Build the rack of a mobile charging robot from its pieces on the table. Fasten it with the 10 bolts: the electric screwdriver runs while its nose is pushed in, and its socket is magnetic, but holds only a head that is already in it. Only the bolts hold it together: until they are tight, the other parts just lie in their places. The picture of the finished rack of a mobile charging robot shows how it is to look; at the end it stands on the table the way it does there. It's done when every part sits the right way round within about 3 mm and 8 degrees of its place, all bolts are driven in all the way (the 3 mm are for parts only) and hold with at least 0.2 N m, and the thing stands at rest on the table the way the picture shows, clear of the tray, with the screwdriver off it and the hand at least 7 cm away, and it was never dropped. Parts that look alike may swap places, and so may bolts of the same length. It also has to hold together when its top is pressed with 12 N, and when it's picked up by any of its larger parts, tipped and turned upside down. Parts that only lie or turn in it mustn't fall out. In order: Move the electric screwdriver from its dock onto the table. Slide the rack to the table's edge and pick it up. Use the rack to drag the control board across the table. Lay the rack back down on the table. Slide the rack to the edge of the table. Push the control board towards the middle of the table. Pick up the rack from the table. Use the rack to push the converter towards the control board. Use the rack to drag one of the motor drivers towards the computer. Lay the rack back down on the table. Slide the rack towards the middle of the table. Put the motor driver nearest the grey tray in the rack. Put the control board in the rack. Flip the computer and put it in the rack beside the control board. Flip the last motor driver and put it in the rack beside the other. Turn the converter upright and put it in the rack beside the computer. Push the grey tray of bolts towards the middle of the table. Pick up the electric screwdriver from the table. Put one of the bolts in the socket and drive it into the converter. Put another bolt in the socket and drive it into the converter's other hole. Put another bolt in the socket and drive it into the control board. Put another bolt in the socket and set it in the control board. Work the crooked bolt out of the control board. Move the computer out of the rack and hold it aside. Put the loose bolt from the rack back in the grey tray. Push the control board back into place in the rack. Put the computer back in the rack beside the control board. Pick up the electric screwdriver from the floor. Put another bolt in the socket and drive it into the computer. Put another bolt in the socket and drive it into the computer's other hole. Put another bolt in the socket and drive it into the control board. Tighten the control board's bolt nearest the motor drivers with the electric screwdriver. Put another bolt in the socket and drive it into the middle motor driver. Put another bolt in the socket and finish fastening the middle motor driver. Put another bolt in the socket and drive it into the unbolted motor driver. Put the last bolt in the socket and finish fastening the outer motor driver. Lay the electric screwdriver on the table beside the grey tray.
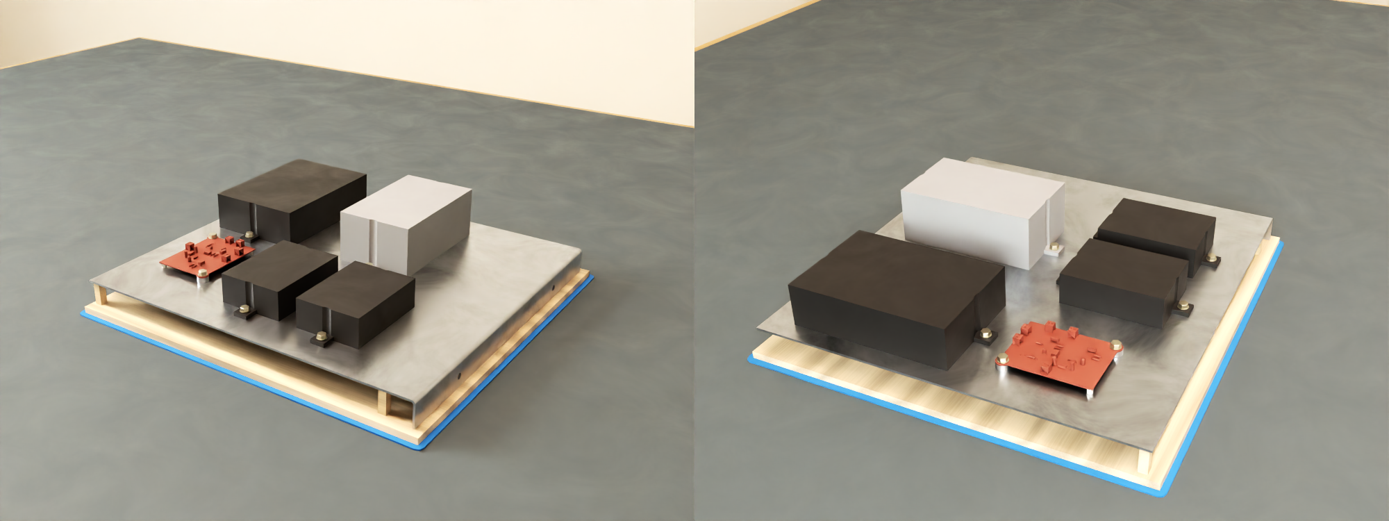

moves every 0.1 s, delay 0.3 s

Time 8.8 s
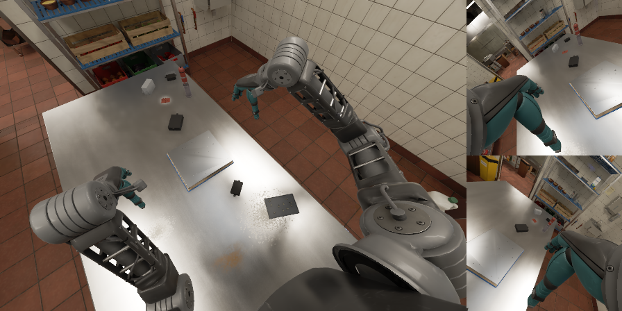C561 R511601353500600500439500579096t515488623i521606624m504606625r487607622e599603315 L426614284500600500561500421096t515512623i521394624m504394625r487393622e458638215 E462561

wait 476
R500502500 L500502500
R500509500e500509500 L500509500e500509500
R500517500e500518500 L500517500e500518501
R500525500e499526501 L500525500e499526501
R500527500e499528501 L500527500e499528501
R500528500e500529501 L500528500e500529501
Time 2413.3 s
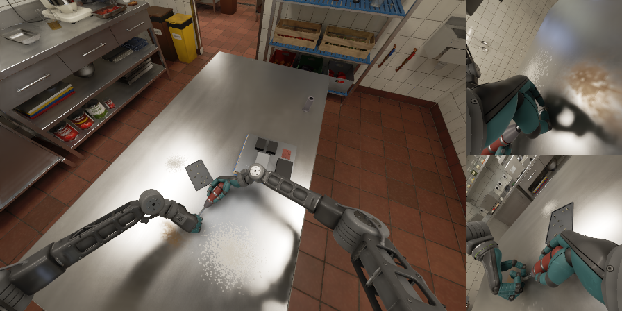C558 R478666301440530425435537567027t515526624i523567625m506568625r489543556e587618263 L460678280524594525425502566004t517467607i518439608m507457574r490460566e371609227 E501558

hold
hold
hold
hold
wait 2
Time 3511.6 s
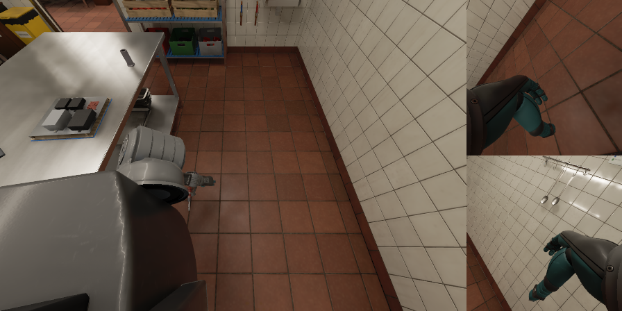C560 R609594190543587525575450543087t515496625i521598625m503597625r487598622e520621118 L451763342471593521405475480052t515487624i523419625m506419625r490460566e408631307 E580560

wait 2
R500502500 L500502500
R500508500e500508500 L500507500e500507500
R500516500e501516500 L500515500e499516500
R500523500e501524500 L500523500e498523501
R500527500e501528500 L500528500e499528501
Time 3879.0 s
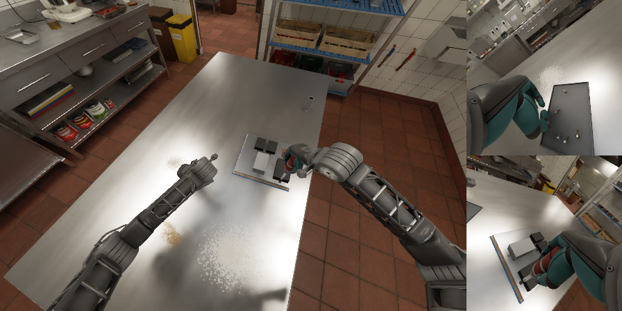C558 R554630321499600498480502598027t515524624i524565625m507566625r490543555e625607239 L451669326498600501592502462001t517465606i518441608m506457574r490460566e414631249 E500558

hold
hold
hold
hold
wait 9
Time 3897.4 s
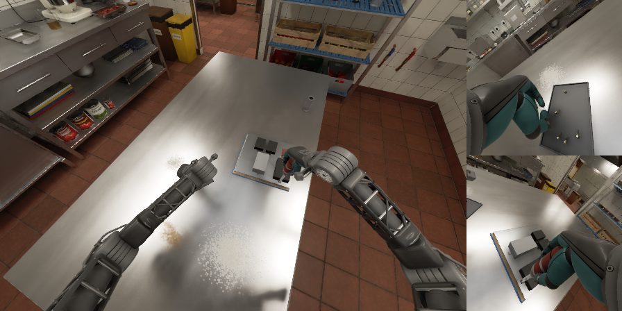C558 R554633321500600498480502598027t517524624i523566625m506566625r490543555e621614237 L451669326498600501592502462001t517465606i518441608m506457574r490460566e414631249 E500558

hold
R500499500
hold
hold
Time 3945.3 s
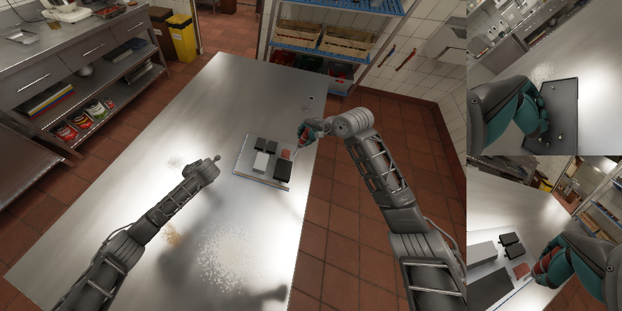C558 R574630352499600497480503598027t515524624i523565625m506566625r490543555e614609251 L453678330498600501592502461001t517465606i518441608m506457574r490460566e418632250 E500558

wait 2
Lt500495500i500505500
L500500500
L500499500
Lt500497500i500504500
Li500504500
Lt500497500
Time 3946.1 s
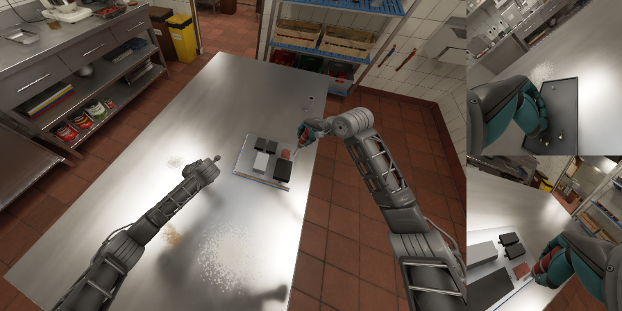C558 R574630352499600497480503598027t515524624i523565625m506566625r490543555e614609251 L453678330498600501592502461000t517461606i519445608m506457574r490460566e418632250 E500558

Lt500500499i500502499
Lt501497497i501503497m500500498r500500498
Lt501495496i501505496m500500497r500500497
Lm500500497
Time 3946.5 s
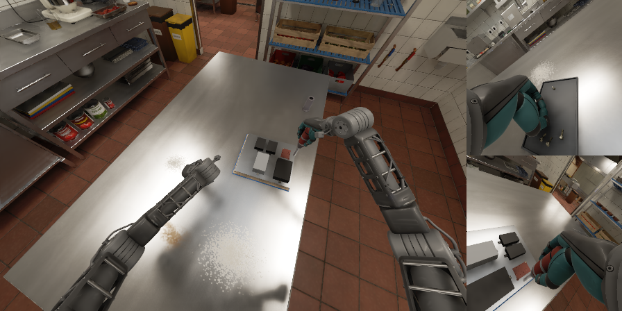C558 R574630352499600497480503598027t515524624i523565625m506566625r490543555e614609251 L453678330498600501592502461000t517460607i519447609m506457574r490460566e418632250 E500558

Lt501494497i501506497m500500497r500500497
Lm500500497r500500497
Lm500500497
Lm500500497r500500497
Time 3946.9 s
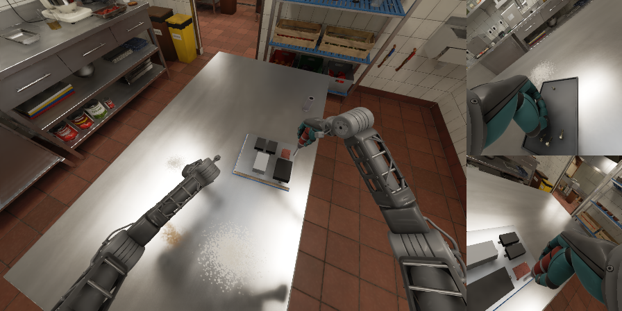C558 R574630352499600497480503598027t515524624i523565625m506566625r490543555e614609251 L453678330498600501592502461000t518460606i519447608m506457571r490460563e418632250 E500558

Lm500500497
Lt500495497i501505497m500500497r500499497
L501498500t500496498i501504497m500500497
L501495500t501497499i501503498m500499498r500499498
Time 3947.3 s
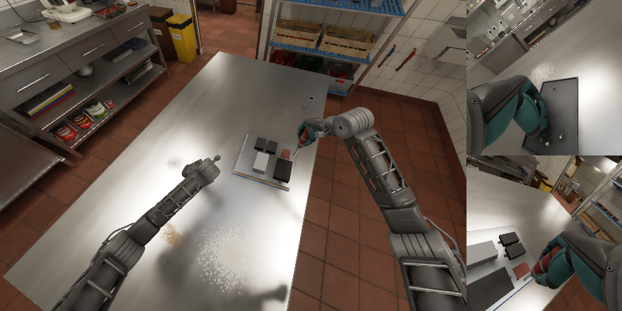C558 R575630352499600497480503598027t515524624i523565625m506566625r490543555e614609251 L453678330498600501592502461000t518460606i519447608m507457567r490459560e418632250 E500558

L500491501t500498499r500499499
L500489501m500499501r500499500
L500491500i500502499m500500502r500500501
L500496500m500500503r500500502
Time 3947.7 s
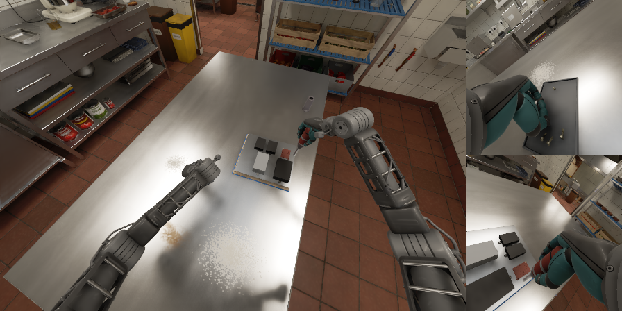C558 R575630352499600497480503598027t515524624i523565625m506566625r490543555e614609251 L453676330498600501592502461000t518460606i519447608m507456564r490458557e418632250 E500558

Lr500501502
Lt500499499m500500502r500501502
hold
Lm500500502r500500501
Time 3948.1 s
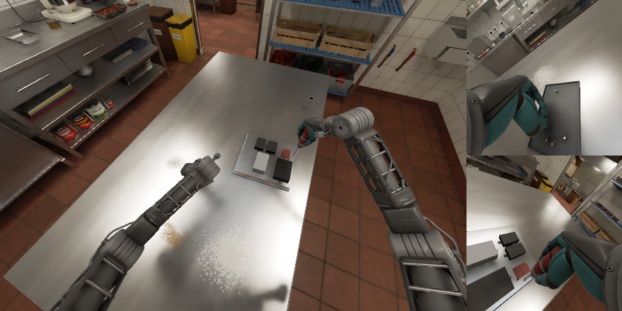C558 R575630352499600497480503598027t515524624i523565625m506566625r490543555e614609251 L453674330498600501592502461000t517460606i519447608m507456566r490458558e418632250 E500558

Lr500500501
hold
Lr500500501
hold
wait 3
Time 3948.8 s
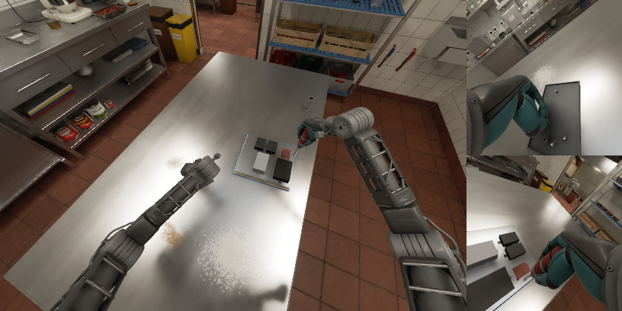C558 R575630352499600497480503598027t515524624i523565625m506566625r490543555e614609251 L453674330498600501592502461000t517460606i519447608m507456568r490459561e418631250 E500558

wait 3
L500500500500501500500
L500500498500506500500
L501500495499512500500
L500500491499516500500
L501500490499518500500
L501501490500519501500e476496490
L501500491500520501500
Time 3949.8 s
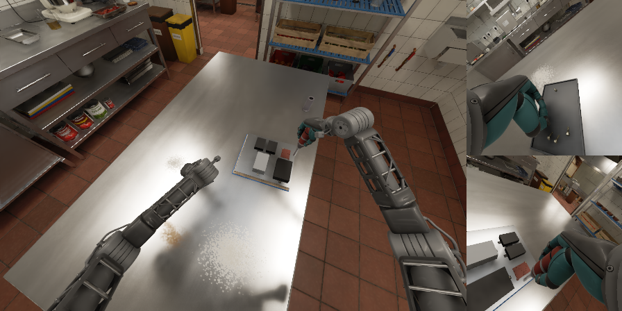C558 R574630352499600497480503598027t515524624i523565625m506566625r490543555e614609251 L453674329498600500587502451000t517460606i519447608m507456568r490459561e415632249 E500558

L500500491499519500500
L500500490499519500500
L501500490499519500500
L501500491500519500500
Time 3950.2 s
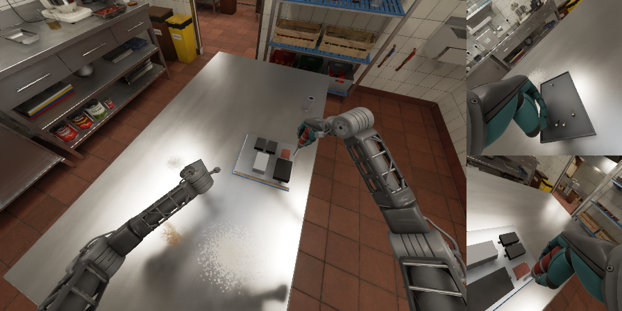C558 R575630352499600497480503598027t515524624i523565625m506566625r490543555e614609251 L453674324497600501570502429000t517460606i519447608m507456568r490459561e406630245 E500558

L501500492500519500500
L501501491499519501500
L501500490499520501500e479487493
L501500491500520500500
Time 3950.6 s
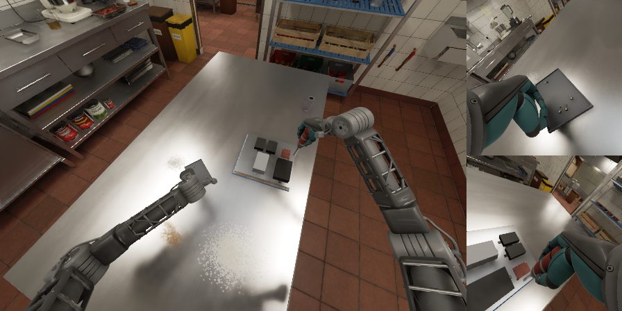C558 R575630352499600497480503598027t515524624i523565625m506566625r490543555e614609251 L454674320497600501549502413000t517460606i519447608m507456568r490459561e397628241 E500558

L500499491500519500500
L501500491500519500500
L502500491500519500500
L501500491500519501500
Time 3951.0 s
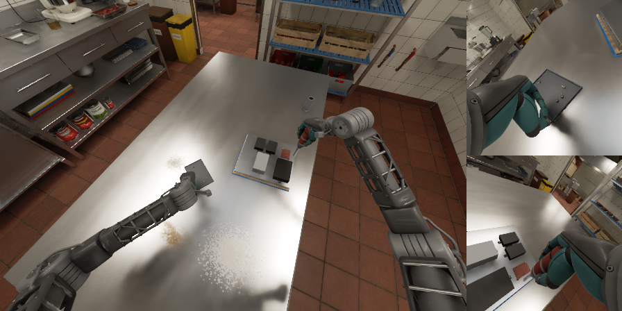C558 R574630352499600497480503598027t515524624i523565625m506566625r490543555e614609251 L454674316496600501522502403000t517460606i519447608m507456569r490459561e389623237 E500558

L501500491500519501500
L501500491500519500500
L501500491500519500500
L501499491500519501500
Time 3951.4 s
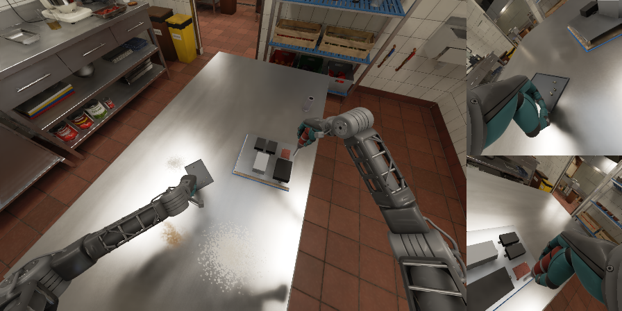C558 R575630352499600497480503598027t515524624i523565625m506566625r490543555e614609251 L454674312495600503495502400000t517460606i519447608m507456568r490459561e382619234 E500558

L501499491500519501500
L501500491500519500500t501499500
L501500491500519500500
L501500490500519500500
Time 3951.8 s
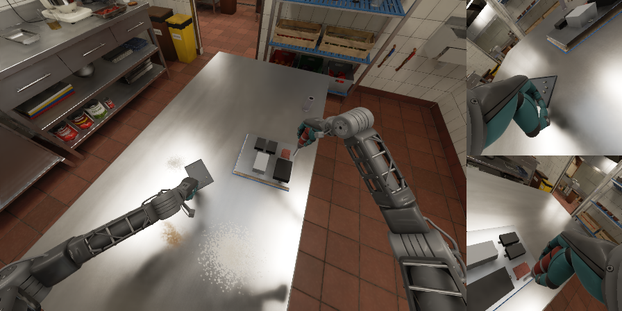C558 R574630352499600497480503598027t515524624i523565625m506566625r490543555e614609251 L455674309494600504468502405000t517460606i519447608m507456568r490459561e376613231 E500558

L501500490500519500500
L501500491500519500500
L501500491501520500500
R499497500499500501500 L502500491501520500500
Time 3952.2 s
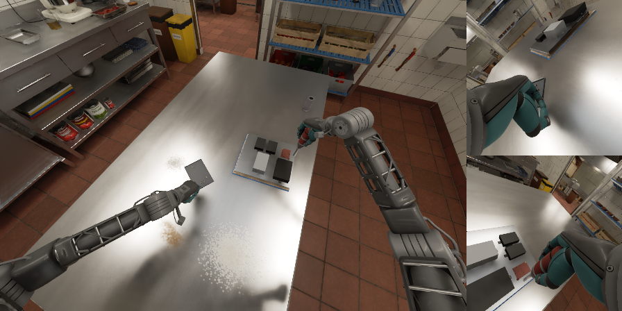C558 R575630352499600497480503598027t515524624i523565625m506566625r490543555e614609251 L455674305495600506444502417000t518460606i519448608m507456569r490459561e372607230 E500558

R492490497496499504500 L501501491500519501500e495486505
R484484494493498507500 L502500491500519501500
R474485490491497511500 L501499491501519500500
R466493486488497514500 L502500490501519500500t500498499
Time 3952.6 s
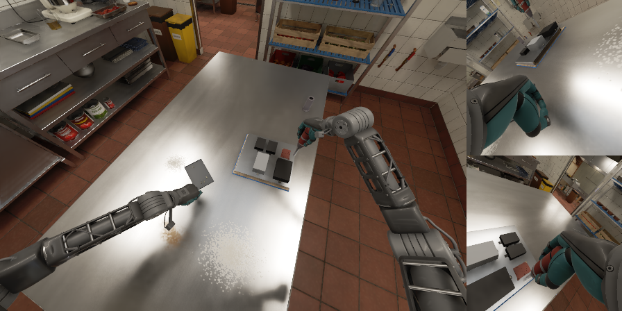C558 R574629352498600496480504598027t515524624i523565625m506566625r490543555e614609252 L456674301497600508423503436000t518460606i519448608m507456568r490459561e369602230 E500558

R461501482487496515500 L502500489500519500500
R459506482487496515500 L502500490500520500500
R458510482487496515500 L501500491500520501500
R457514482487497515500 L501500490501519501500
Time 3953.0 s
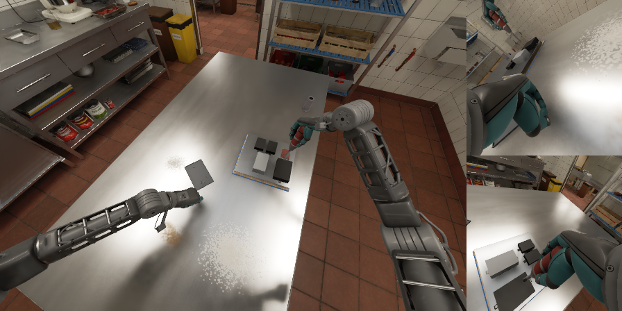C558 R562625347482596481475514596027t515524624i523565625m506566625r490543555e611609255 L457674297498599510409503459000t518460606i519448608m507456569r490459561e368597232 E500558

R457518481487497514500 L502499490501519500500
R457520481487496514500 L501500490500520500500
R456522481487496515500 L501500491500520500500
R456524482488497515500 L502500491501519500500
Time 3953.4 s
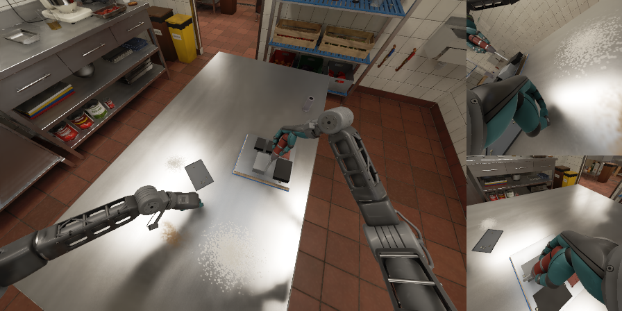C558 R544630338464586463466525591027t515524624i523565625m506566625r490543555e604615257 L457674293501599511401502486000t518460606i519448608m507456569r490459561e368596233 E500558

R456526482488497514500 L502500490501519499500
R457526482488497513500 L501500490501519499500
R456524482489497513500 L501500491501519500500
R455522481489497514500 L501500491501520500500
